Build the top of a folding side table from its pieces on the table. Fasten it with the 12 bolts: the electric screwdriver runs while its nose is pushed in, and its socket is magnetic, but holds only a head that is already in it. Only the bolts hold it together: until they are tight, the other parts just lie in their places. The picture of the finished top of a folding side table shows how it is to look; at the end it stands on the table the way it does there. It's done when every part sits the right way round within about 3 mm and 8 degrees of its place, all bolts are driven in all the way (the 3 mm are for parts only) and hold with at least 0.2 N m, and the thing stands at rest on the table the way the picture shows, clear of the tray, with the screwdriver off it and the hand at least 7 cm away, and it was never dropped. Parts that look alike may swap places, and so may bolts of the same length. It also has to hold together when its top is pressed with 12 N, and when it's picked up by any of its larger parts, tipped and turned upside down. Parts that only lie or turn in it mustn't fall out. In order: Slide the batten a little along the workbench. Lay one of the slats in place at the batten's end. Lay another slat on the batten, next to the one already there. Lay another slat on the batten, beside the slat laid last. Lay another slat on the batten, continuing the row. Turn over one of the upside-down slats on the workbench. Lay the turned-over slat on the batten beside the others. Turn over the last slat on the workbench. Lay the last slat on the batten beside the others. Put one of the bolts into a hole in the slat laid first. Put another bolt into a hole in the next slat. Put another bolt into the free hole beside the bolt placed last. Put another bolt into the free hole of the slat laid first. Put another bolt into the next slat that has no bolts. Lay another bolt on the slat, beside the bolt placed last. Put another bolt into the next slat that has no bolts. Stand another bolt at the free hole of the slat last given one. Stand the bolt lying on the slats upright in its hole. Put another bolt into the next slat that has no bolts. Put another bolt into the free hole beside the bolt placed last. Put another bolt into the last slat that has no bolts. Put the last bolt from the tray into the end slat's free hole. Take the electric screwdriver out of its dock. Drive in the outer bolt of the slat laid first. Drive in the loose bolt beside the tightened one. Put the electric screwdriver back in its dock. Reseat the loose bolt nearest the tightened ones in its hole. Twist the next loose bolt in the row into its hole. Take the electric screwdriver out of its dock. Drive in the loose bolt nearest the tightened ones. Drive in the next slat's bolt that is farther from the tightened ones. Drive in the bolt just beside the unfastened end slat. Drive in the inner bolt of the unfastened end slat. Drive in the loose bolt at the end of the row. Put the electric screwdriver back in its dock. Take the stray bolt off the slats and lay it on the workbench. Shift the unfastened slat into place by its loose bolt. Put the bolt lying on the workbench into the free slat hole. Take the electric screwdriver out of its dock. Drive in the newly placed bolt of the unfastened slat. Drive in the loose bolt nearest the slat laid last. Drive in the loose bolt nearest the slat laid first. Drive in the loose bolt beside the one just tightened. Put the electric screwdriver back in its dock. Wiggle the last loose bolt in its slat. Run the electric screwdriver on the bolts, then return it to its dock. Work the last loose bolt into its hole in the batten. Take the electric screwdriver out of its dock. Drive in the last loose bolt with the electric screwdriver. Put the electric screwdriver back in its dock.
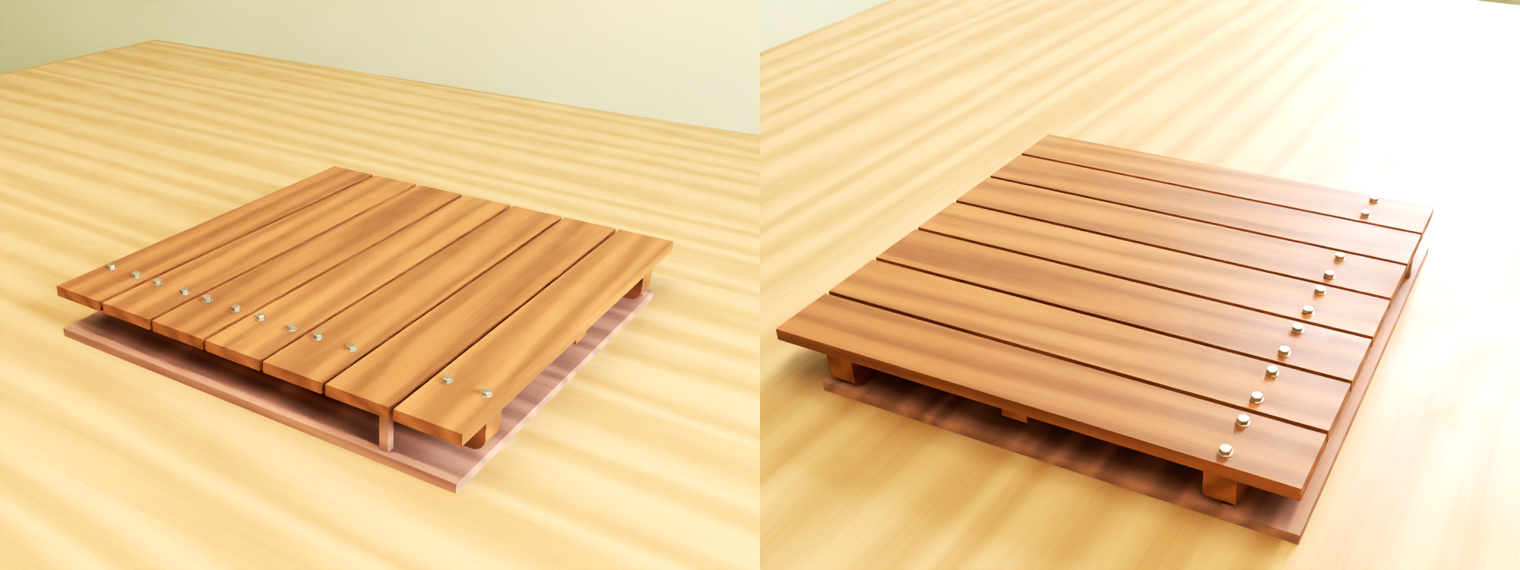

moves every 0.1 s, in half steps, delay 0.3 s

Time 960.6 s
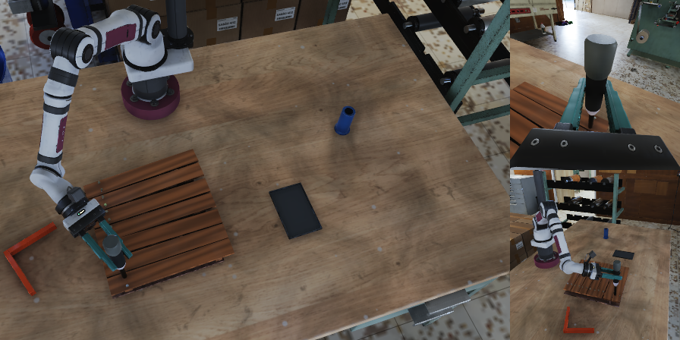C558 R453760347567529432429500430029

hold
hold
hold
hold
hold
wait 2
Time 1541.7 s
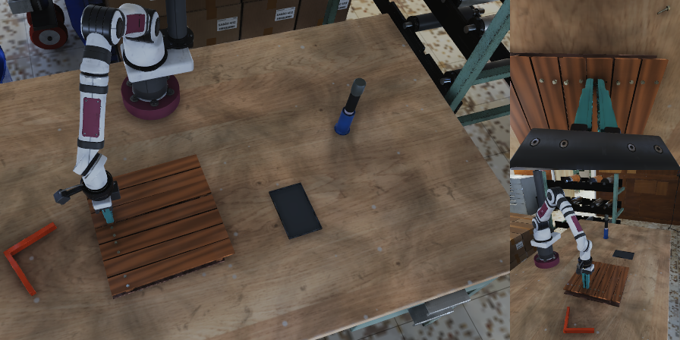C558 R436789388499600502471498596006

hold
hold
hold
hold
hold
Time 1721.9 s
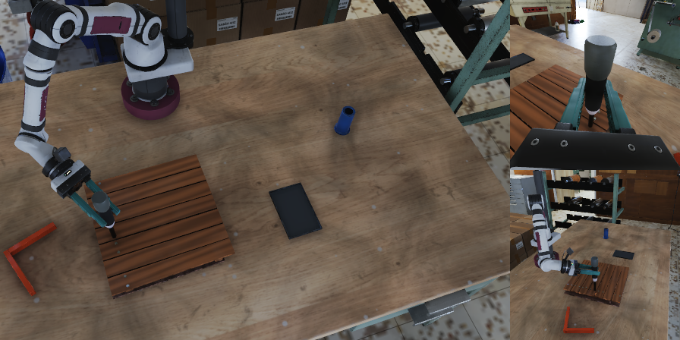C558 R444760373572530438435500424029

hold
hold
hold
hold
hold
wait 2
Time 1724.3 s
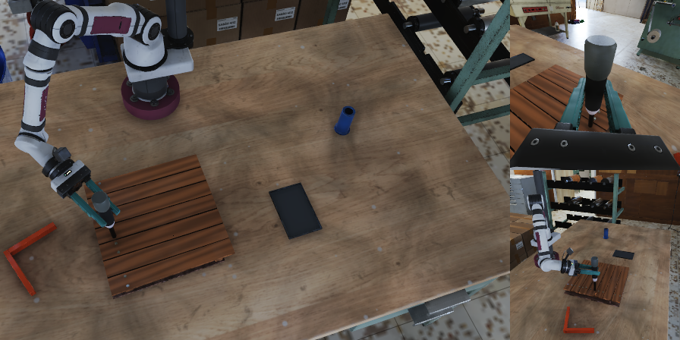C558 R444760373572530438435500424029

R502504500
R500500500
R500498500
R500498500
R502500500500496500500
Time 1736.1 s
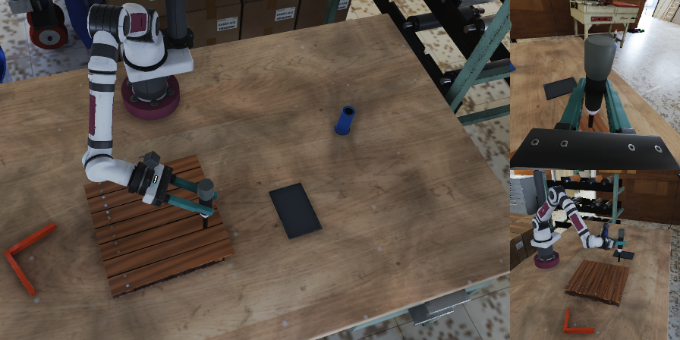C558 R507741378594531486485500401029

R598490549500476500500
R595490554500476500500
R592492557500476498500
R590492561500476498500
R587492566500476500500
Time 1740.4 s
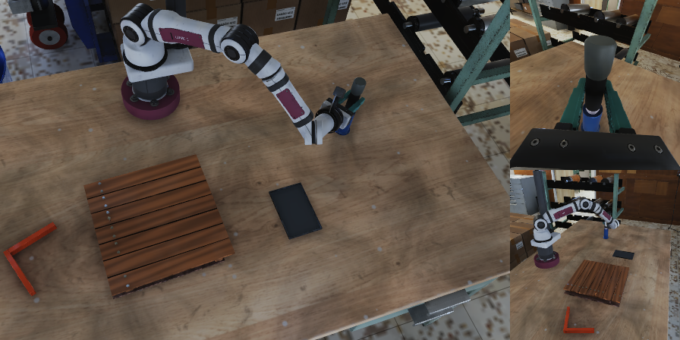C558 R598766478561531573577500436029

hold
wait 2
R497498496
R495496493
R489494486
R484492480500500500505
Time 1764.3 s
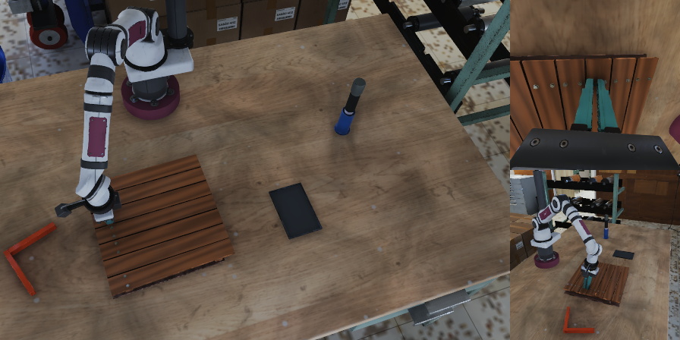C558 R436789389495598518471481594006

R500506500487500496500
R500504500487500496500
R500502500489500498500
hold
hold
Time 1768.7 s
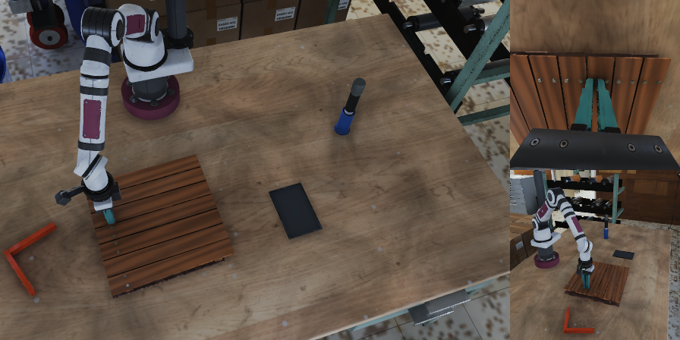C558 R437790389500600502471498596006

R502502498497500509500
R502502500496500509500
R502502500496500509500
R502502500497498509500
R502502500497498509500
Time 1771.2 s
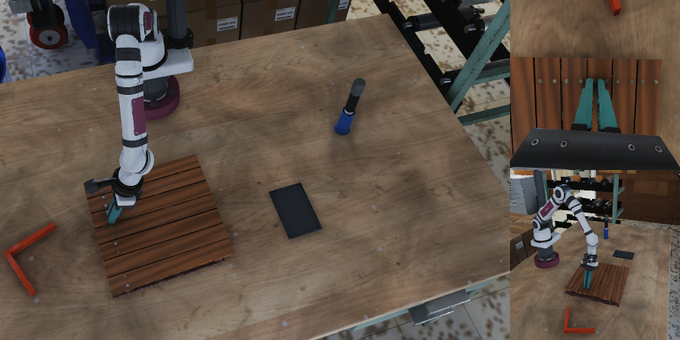C558 R436790389464593491472498596006

hold
hold
hold
R500504500502500498500
R500504502503500491500
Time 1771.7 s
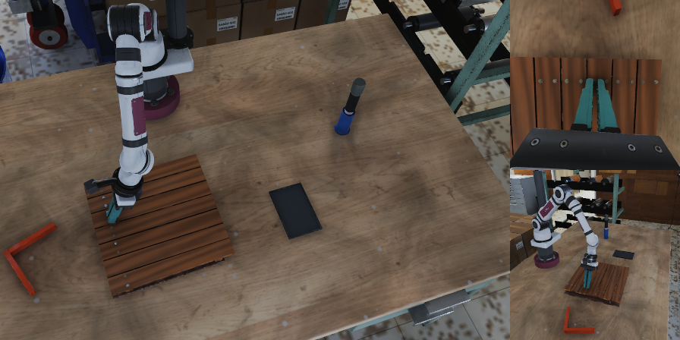C558 R436790389464593491472498596006

R500504502504500487500
R500504502503500485500
R500504500505500485500
R498504500506500487500
R498504500504500487500
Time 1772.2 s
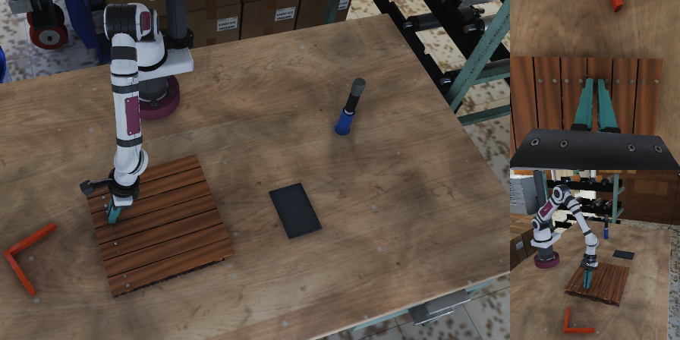C558 R437790389472596493471498596006

R498504500504500487500
R498506500504500487500
R498506500504500487500
R498506500504500487500
R498506500504500487500
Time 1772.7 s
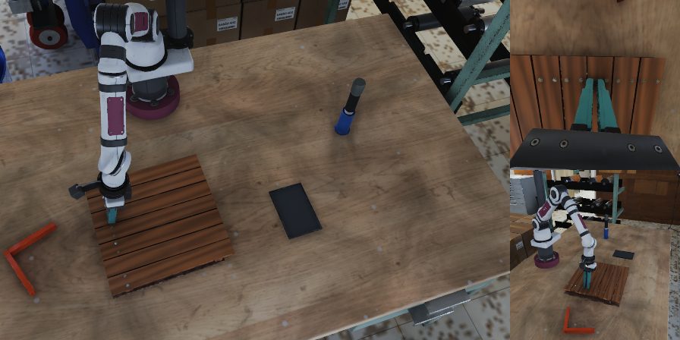C558 R437790389484599497471498596006

R498506498504500489500
R498504498503500491500
R498504498501500492500
R500502498501500492500
R500502498501500494500
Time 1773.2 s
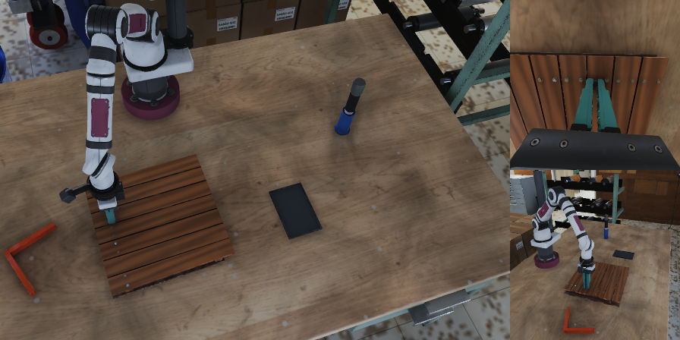C558 R437790389495600501471498596006

hold
hold
hold
hold
R500502498500500500514
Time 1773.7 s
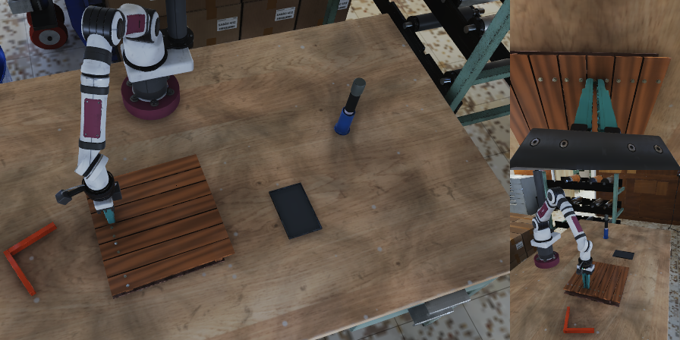C558 R437790389500600502471498596006

R500502498500500500505
hold
hold
hold
hold
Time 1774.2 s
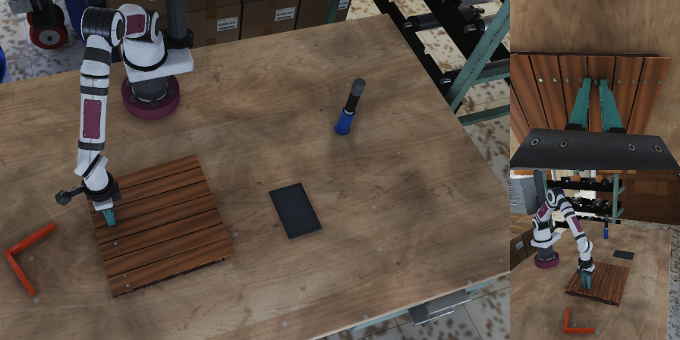C558 R437790388500600502471498596015

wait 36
R500500500500500500504
R500498500
R498494500500500500506
R498486500
R500478502500500500511
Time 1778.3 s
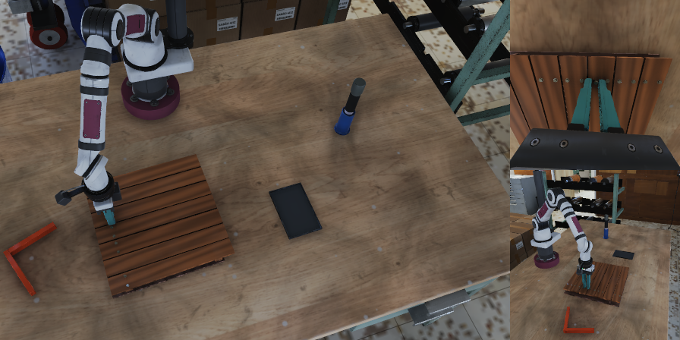C558 R437790388500600502471498596015

R502468500
R500462500500500500503
R500464500
R500472500
R500484500
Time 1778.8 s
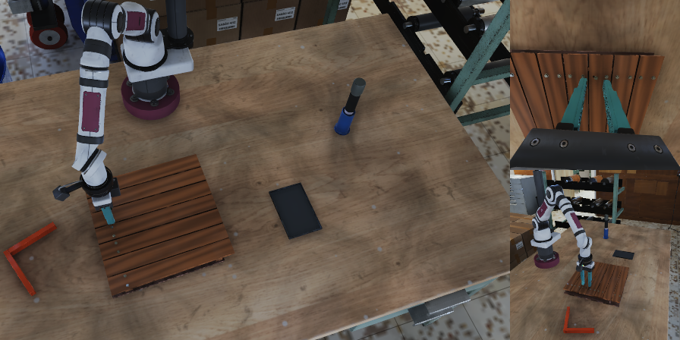C558 R437783388500600501471499596030

hold
hold
hold
hold
hold
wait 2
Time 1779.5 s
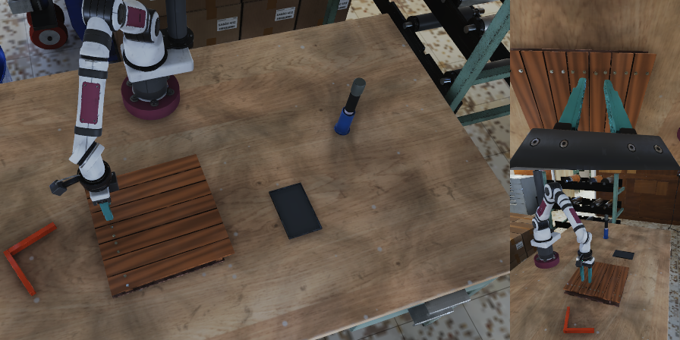C558 R437779388500600502471498596030

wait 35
R500498500
R500494500
R502490500
R508484499502504500500
R518482499504508497505
R536484499503516493500
R557486498504526489500
R579490498508536486500
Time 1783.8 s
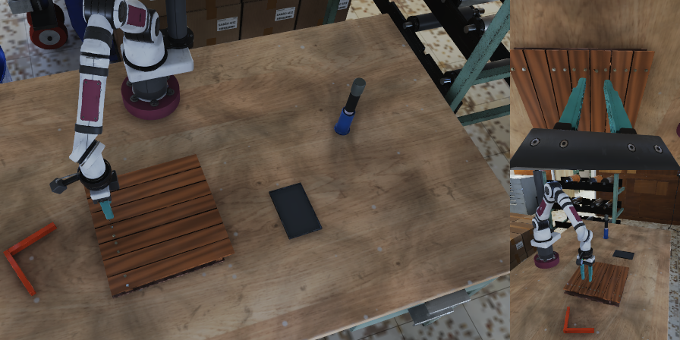C558 R439776388501600503474498596030

R595496499511540484509
R606502503513544483500
R611502506515546483505
R614502510519546482500
R612500514521546484503
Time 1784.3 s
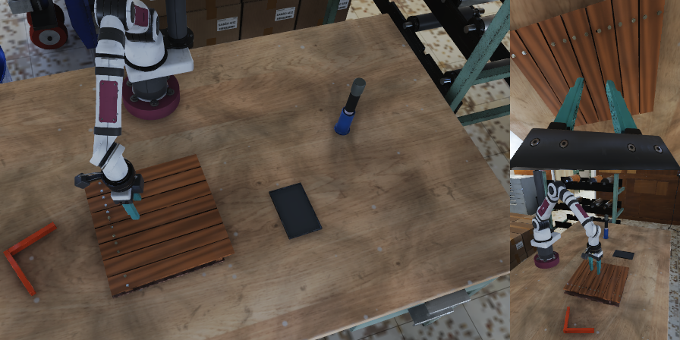C558 R461774388514599508506491599039

R613498518524546486500
R611496520526544485504
R611496527528542487500
R609494531530542488503
R608494535533542490500
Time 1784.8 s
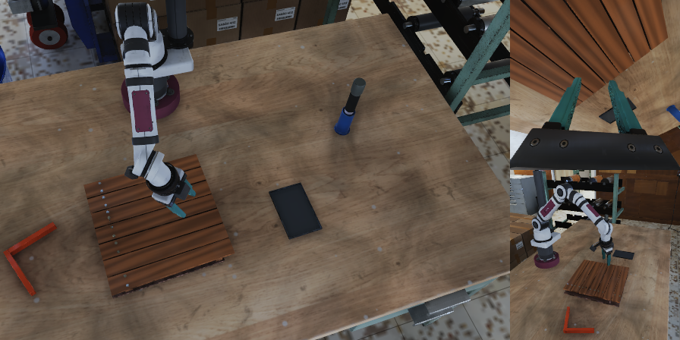C558 R491773393531593519543469584050

R607492540535540492504
R606492544537538493500
R602492549538536495503
R599490551540536497500
R597488554542534498500
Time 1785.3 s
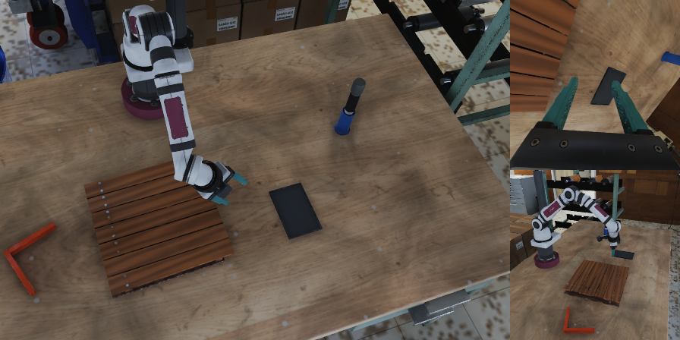C558 R520771403545583532567445549057

R594488560545532502500
R593486563547532504504
R591486565548530506500
R587484568550528507500
R584482572553526511500
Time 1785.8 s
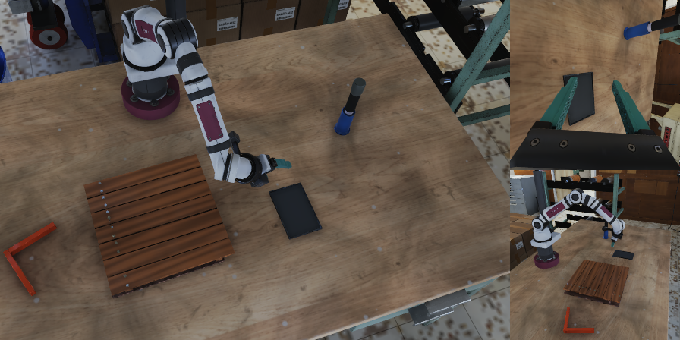C558 R548768421556567548578437497064

R581482575553524513500
R577482576553522515500
R573482576554520517500
R567482577552518517500
R560482574548516518500
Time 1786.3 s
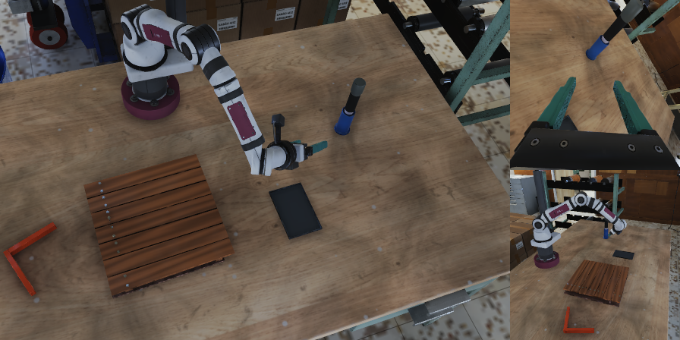C558 R567764439560551562580457458064

R555488569542512517500
R548494562535508514500
R539498550524506510500
R529500537515504505500
R519504525
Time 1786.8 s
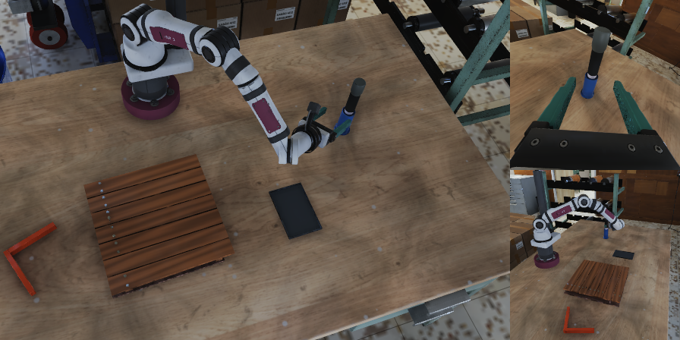C558 R583760459560534572578493438064

R513506516
hold
hold
hold
hold
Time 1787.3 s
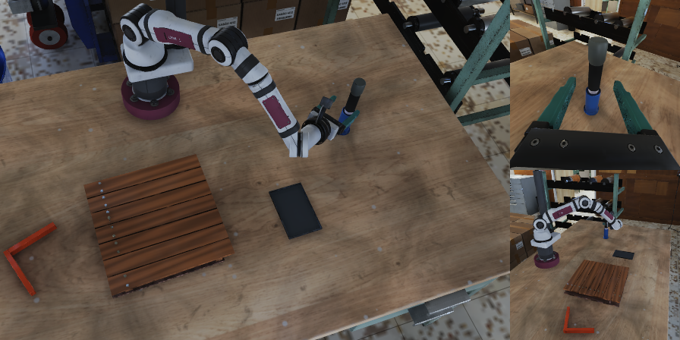C558 R588761465561530573577500436064

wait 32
R503500504500500502496
R508504511
R518508521500500500487
R526512532
R531514537
R529516537
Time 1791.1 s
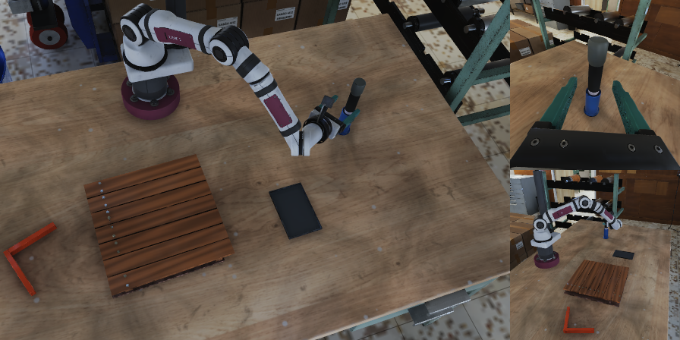C558 R589762468561531573577500436051

R524514530
R520510523
R515508518500500500503
R510504512
R505502507
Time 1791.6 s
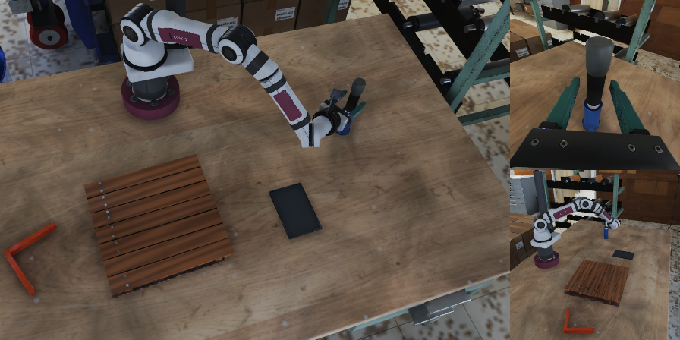C558 R596766477560531574577500436051

R502502502500502500496
R500500500
hold
R500500500500500500460
R500500500500500500460
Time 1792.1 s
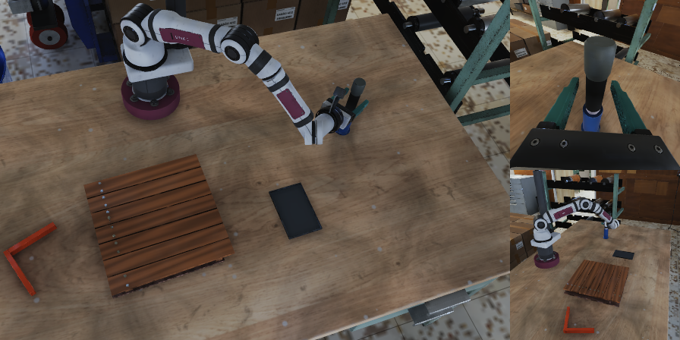C558 R598766478561531573577500436052

R500500500500500500464
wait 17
R500498500
R500492500
R502484500
R502472500
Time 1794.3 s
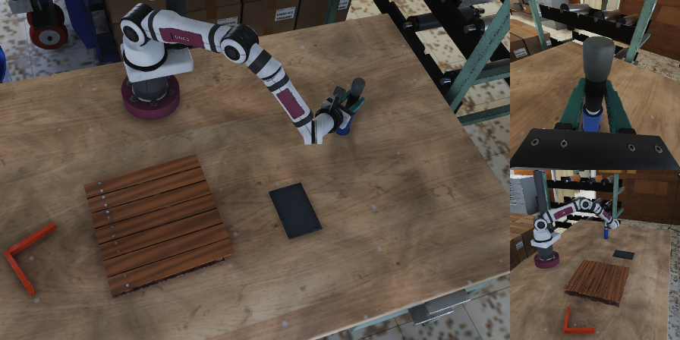C558 R598766478561531573577500436029

R500458500
R500444500
R500438500
R500434500
R500432498
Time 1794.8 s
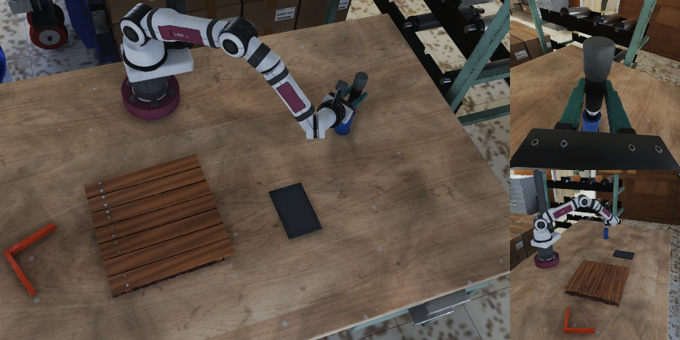C558 R598757478561531573577500436029

R496436491
R492444479502504498500
R487454462502508498500
R482466444500510500500
R475480427500514500500
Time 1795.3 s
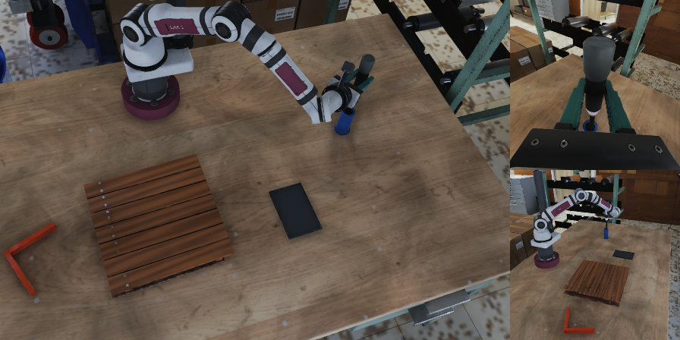C558 R597740476562530572576500435029

R466490415500518500500
R459494406500520500500
R452498403500520500500
R448500404500522500500
R444498406500522500500
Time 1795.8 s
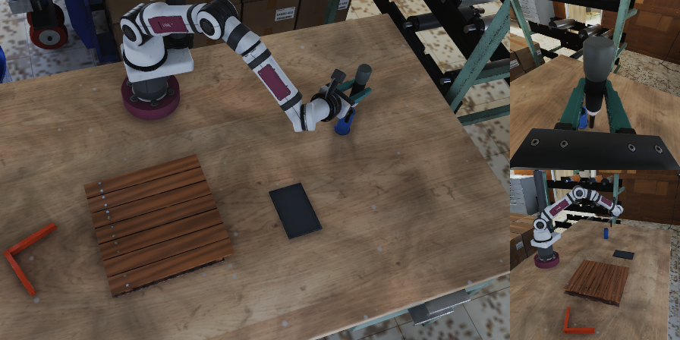C558 R590735455572530563566500425029

R441498409500522502500
R435500410500522502500
R431500413498522500500
R428500417498522500500
R425502422500522500500
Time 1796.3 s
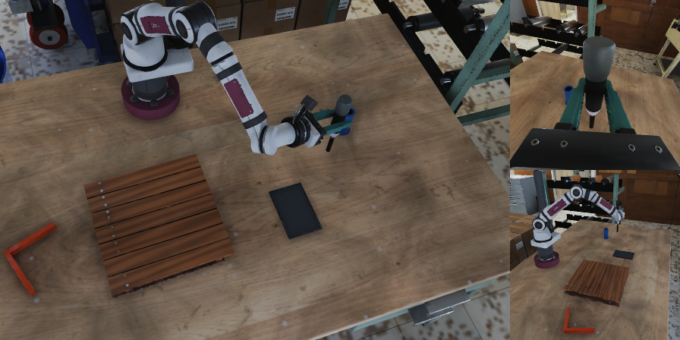C558 R574735430583530547549501413029

R421502425500522500500
R418502427500522500500
R417502432500524502500
R413502436500524502500
R410504439500524500500
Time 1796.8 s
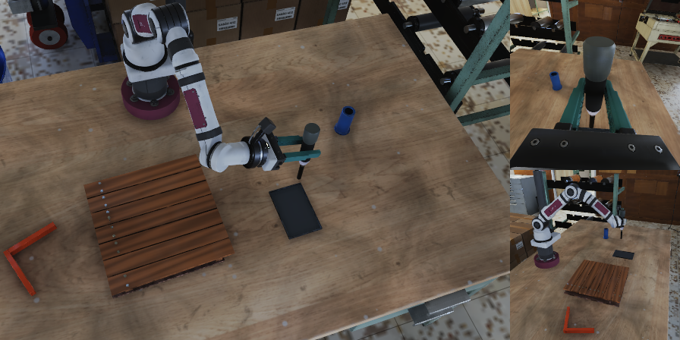C558 R553735408591530528529500404029

R406504444500524500500
R403504448500524502500
R402506455500524502500
R399508457500524500500
R396508462500524500500
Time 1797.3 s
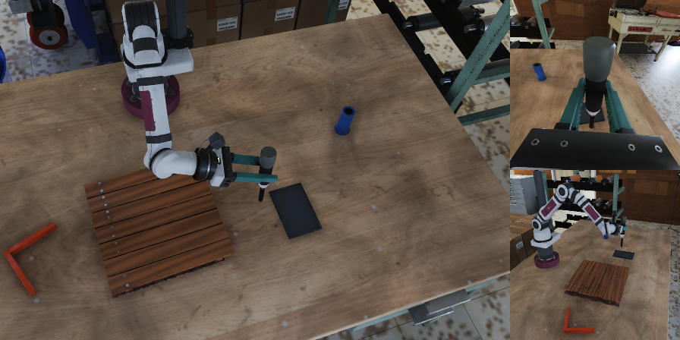C558 R529736392595530507507500400029

R397508468500524502500
R396510474500524502500
R394510478500524500500
R391510483500526500500
R392508487500526502500
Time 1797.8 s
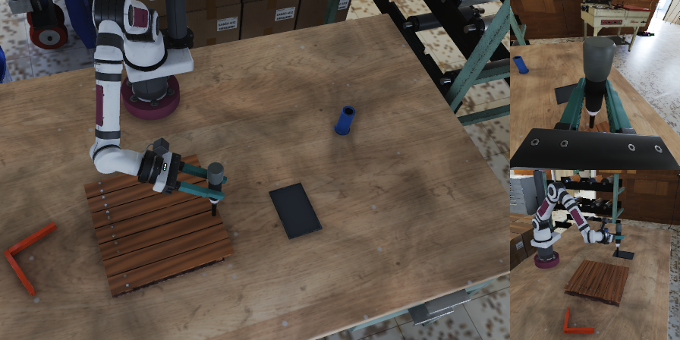C558 R501738382594530485484500401029

R393508493500526502500
R392510499500526500500
R391512505500526500500
R394514511500526500500
R399516514500524502500
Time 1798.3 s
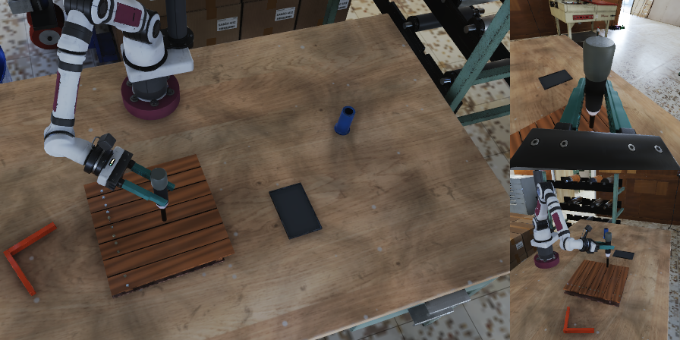C558 R471740379588530462461500408029

R406518517500522502500
R424524518502520500500
R442528517500516500500
R462530513500510500500
R479526508502506502500
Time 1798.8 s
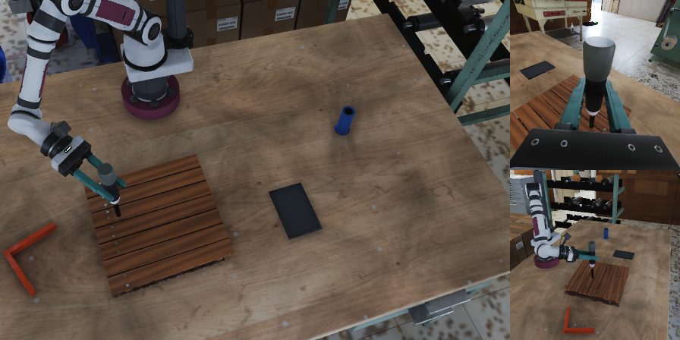C558 R445745382577530444441500419029

R492520503
R498516500
hold
hold
hold
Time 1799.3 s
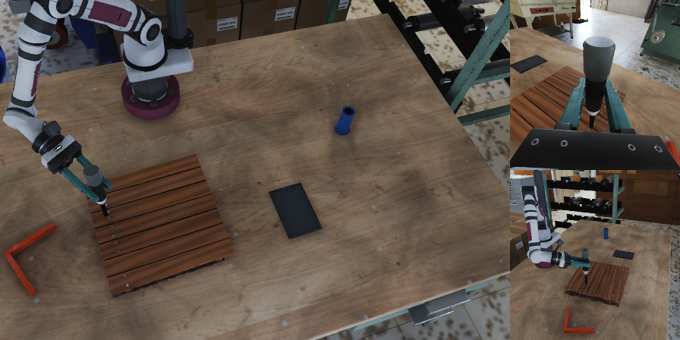C558 R439751384574531440437500422029

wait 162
R498500502
R498506502500500498500
R500510502
R501514504502500498500
R501516504
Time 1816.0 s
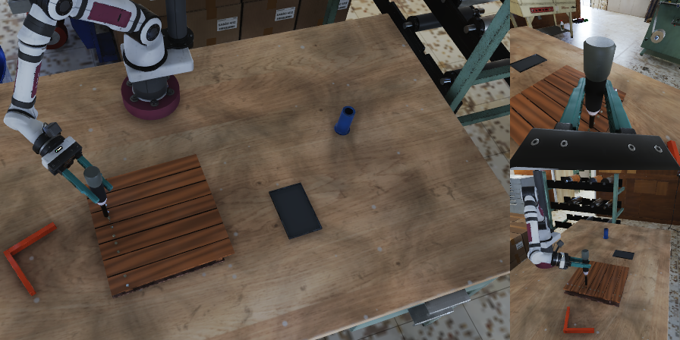C558 R439752384574531440437500422029

R500512502
R500508502
hold
hold
hold
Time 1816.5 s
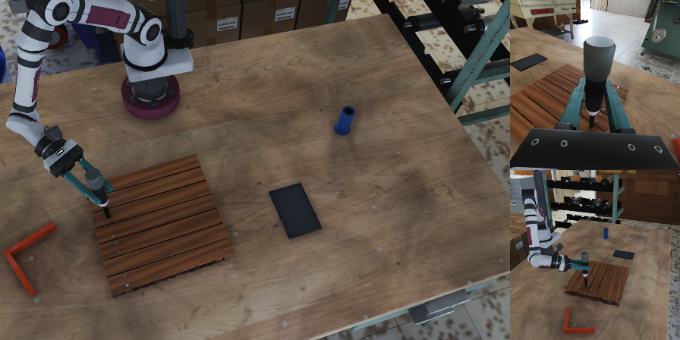C558 R439755385574530441437502422029

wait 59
R500500500
R500502500
hold
R500502500
hold
hold
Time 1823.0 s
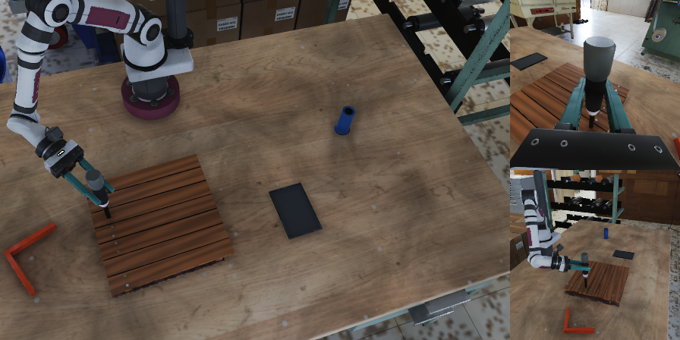C558 R440756385574530441437502422029

R500502500
R500504500
hold
R500504502
hold
